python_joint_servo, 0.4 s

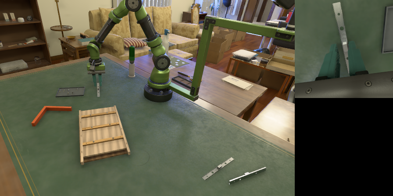R joints 37 23 -12 119 -4 45 55, 244 -260 805, 0 1 -100, 86 -50 -1, 20. Camera 721 629 1331, -60 -60 -53, -73 69 5
arm.servo_j([0.643, 0.405, -0.203, 2.083, -0.073, 0.782, 0.959])
arm.gripper.move(0.020)

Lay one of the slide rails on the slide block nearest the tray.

arm.servo_j([0.677, 0.477, -0.192, 2.079, -0.024, 0.699, 0.935])
